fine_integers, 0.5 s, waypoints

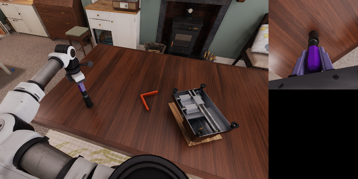R 622 447 177, 0 0 -100, -52 -86 0, 29. Base. Head 17 48. Camera 246 23 695, 64 19 -74, 29 -96 0
62201,44683,17699,-30242,8436,-53,2879,0,0,0,2905,8386

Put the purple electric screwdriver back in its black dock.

62167,44609,16745,-30239,8440,-54,1703,-6,-17,0,2881,8386
